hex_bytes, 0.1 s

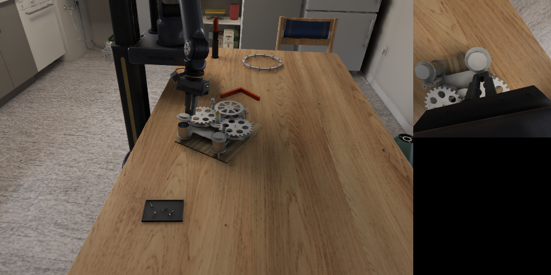R -57 567 978, -11 98 -17, -86 -1 51, 13. Base. Camera 1439, 0 57 82, 100 -1 0

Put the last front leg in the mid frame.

80880C801800800800FFF800800800
